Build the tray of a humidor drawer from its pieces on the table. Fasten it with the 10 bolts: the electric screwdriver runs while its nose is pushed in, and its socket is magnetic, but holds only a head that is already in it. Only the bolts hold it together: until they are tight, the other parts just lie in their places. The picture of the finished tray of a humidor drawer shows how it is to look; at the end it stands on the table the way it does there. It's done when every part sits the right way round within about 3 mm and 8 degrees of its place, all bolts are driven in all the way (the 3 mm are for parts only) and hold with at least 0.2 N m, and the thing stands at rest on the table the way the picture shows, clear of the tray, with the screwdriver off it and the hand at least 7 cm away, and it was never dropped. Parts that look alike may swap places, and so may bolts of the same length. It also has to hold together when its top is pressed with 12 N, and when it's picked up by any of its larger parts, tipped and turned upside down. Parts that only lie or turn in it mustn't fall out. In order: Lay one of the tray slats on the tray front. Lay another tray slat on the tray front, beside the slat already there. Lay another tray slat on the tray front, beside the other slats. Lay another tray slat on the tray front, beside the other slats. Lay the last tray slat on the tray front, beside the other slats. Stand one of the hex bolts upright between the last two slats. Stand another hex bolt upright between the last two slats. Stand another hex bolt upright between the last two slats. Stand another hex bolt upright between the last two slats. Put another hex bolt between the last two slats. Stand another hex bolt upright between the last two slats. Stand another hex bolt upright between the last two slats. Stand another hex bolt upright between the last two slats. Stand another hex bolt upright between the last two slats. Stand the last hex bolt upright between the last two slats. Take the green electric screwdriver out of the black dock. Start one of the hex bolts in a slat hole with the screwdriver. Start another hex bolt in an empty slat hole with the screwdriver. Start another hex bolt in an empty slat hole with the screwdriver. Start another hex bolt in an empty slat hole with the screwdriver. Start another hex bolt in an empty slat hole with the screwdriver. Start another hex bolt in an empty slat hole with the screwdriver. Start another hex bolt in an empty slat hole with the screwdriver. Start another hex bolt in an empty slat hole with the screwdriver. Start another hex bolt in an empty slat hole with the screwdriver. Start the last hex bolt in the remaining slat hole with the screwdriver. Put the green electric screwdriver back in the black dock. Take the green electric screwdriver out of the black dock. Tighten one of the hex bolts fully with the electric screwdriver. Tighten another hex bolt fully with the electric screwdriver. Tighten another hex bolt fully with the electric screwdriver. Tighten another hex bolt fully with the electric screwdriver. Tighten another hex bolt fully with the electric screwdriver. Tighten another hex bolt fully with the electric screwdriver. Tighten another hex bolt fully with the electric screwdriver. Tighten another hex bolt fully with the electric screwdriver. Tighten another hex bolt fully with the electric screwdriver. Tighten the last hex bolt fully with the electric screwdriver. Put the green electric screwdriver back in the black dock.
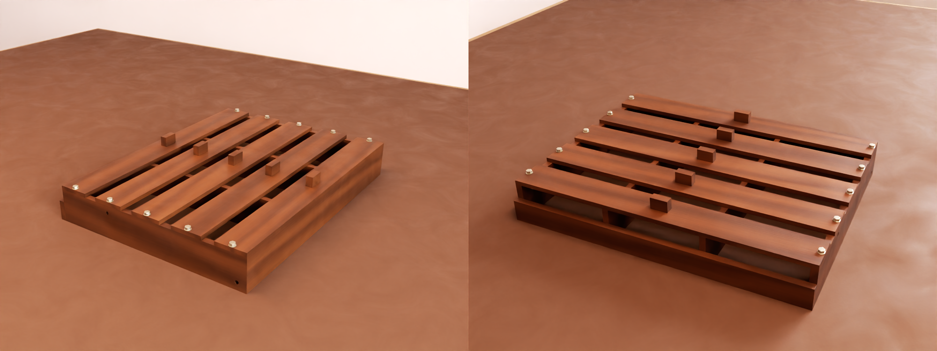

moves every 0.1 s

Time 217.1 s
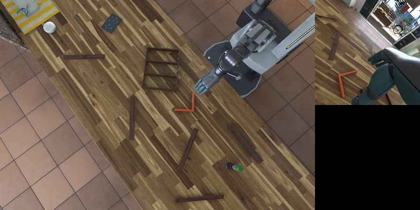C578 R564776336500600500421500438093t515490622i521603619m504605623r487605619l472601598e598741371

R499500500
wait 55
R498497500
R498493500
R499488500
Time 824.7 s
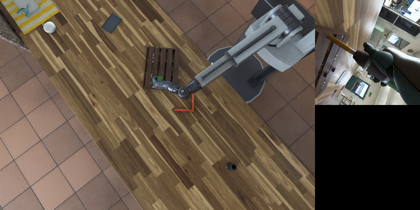C578 R493816369469526592407511466000t564597578i521544588m505535582r489534577l472541574e554790346

hold
hold
hold
hold
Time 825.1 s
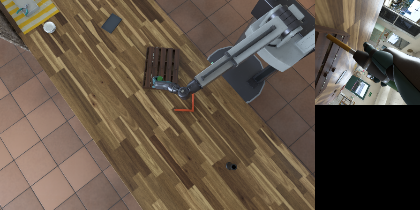C578 R493816369469526592407511466000t564597578i521544588m505535582r489534577l472541574e554790346

hold
hold
R499500501
R499502501
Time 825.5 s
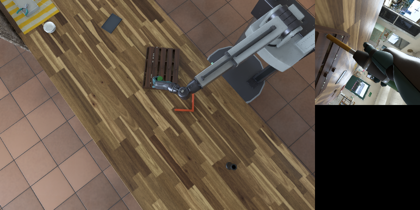C578 R493816369469526592407511466000t564597578i521544588m505535582r489534577l472541574e554790347

R499503501
R499505501
R498505501
R498504501
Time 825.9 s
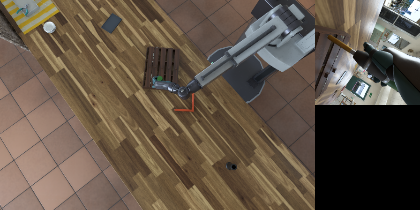C578 R493816369469527591407511465000t564597578i521544588m505535582r489534577l472541574e554790347

hold
hold
hold
hold
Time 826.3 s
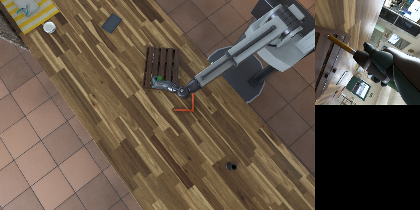C578 R493817369469527591407511465000t564597578i521544588m505534582r489534577l472541574e553790347

R499503500
hold
hold
hold
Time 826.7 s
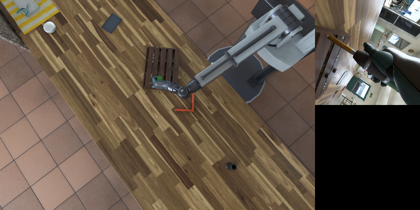C578 R493817369469527591407511465000t564597578i521544588m505535582r489534577l472541574e554790347

hold
hold
hold
hold
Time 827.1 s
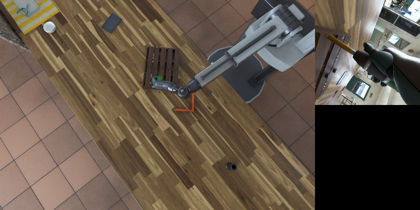C578 R493817369469527591407511465000t564597578i521544588m505535582r489534577l472541574e554790347

hold
R500501500
R500499499
R500499499
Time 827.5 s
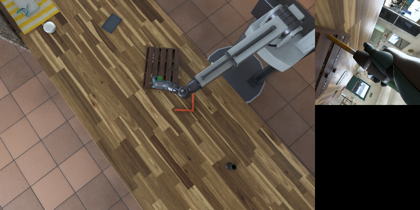C578 R493816369469527591407511465000t564597578i521544588m505535582r489534577l472541573e554790347

R500499499
hold
hold
hold
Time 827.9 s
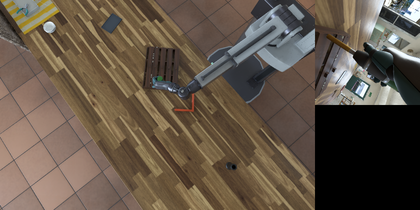C578 R493816369469526592407511466000t564597578i521544588m505535582r489534577l472541573e554790346

hold
hold
hold
hold
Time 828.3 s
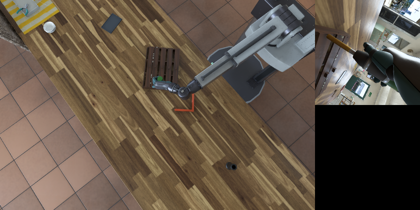C578 R493816369469526592407511466000t564597578i521544588m505535582r489534577l472541574e554790346

hold
hold
hold
hold
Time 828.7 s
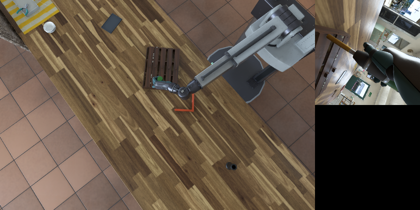C578 R493816369469526592407511466000t564597578i521544588m505535582r489534577l472541574e554790346

hold
hold
hold
hold
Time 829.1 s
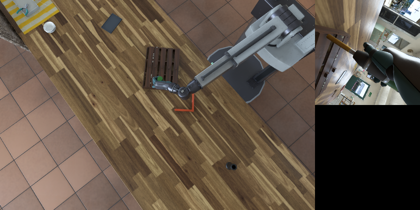C578 R493816369469526592407511466000t564597578i521544588m505535582r489534577l472541574e554790346

hold
hold
hold
hold
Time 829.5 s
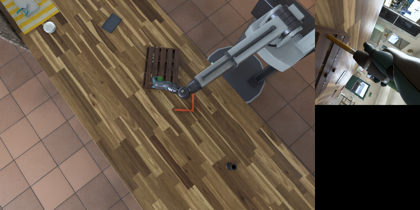C578 R493816369469526592407511466000t564597578i521544588m505535582r489534577l472541574e554790346

hold
hold
R501500501499500500500
R502500503497500502500
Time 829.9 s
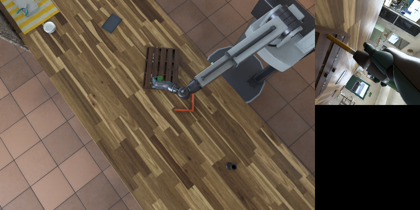C578 R493816369469526592407511466000t564597578i521544588m505535582r489534577l472541573e554790347

R504501506494500504500
R507501508492500506500
R509502510490500508500
R510503512489500510500
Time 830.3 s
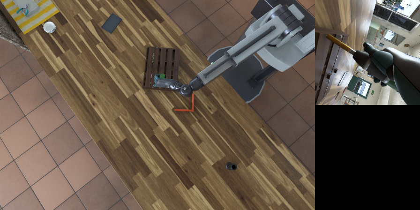C578 R496817372467533588406499465000t564597578i521544588m505535582r489534577l472541574e559791351

R510504512488500510500
R509505512488500510500
R508505511489500509500
R508504509491500508500
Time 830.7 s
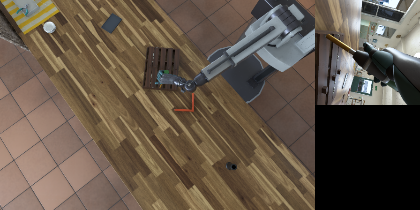C578 R500820376461542582408479467000t564597578i521544588m505535582r489534577l472541574e565794359

R506502506493500506500r500499494
R503499504
R500497501
R498495499501500498500
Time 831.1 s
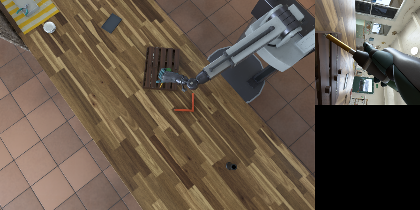C578 R502820378459544580409472468000t564597578i521544588m505534582r489534577l472541574e568794361

R497495497503500497500
R496495495504500496500
R494495493506500494500
R491494490508500492500
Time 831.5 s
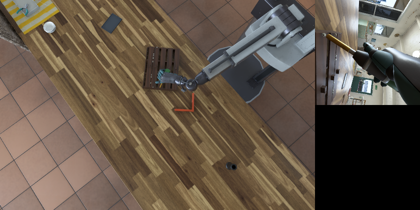C578 R500818376461541582408480467000t564597578i521544588m505534582r489534577l472541574e565792359

R489493488510500490500
R488491486512500488500
R488491486512499488500
R489493488510500490500
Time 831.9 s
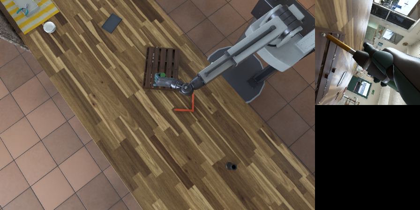C578 R496814371467532589406501465000t564597578i521544588m505534582r489534577l472541574e558788351

R491495491507500493500
R493497494505500495500
R496497497503500497500
R498498499
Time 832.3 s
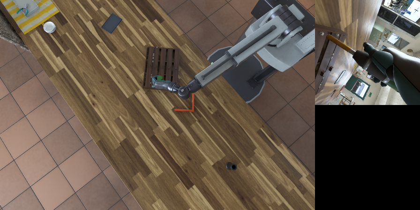C578 R493812368469526591407511466000t564597578i521544588m505534582r489534577l472541574e553787346

hold
hold
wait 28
R498498503
R495496507499502500500
